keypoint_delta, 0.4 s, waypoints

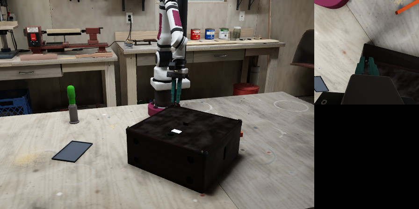R 79 394 1140, -5 99 -11, 90 0 -43, 10. Camera 553, 0 34 94, 100 0 0

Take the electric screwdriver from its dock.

R500494500496499502504499498
